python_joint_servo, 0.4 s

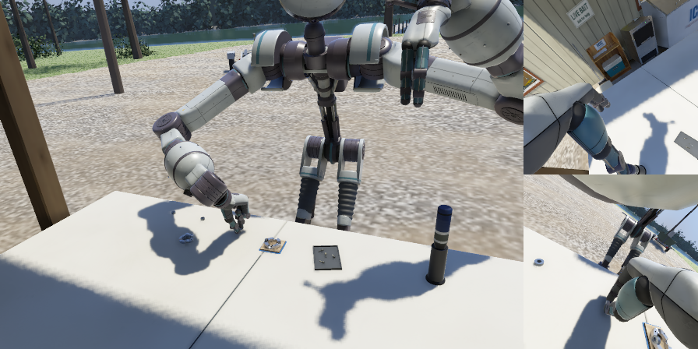R joints 80 39 -78 96 102 -101 -115, 532 -149 22, -9 2 -100, -98 15 9, 0, tips 21 48 153, 24 70 155, 9 56 79. L joints 81 64 -17 123 72 -107 39, 591 377 508, 0 0 -100, -100 0 0, 119, tips 21 14 152, 30 -130 154, 6 -130 154. Torso joints 470. Base. Camera 1448 436 675, -81 -43 -39, -43 90 -8
right.servo_j([1.404, 0.689, -1.357, 1.672, 1.773, -1.769, -2.000])
right.gripper.move(0.000)
right.move_thumb(0.021, 0.048, 0.153)
right.move_index(0.024, 0.070, 0.155)
right.move_middle(0.009, 0.056, 0.079)
left.servo_j([1.408, 1.122, -0.289, 2.151, 1.254, -1.865, 0.674])
left.gripper.move(0.119)
left.move_thumb(0.021, 0.014, 0.152)
left.move_index(0.030, -0.130, 0.154)
left.move_middle(0.006, -0.130, 0.154)
torso.move(0.470)
base.move(0.000, 0.000, 0.000)

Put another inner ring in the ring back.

right.servo_j([1.424, 0.681, -1.346, 1.697, 1.790, -1.793, -1.961])
right.move_thumb(0.022, 0.056, 0.150)
right.move_index(0.025, 0.061, 0.152)
right.move_middle(0.009, 0.055, 0.079)
left.servo_j([1.406, 1.123, -0.288, 2.151, 1.254, -1.864, 0.674])
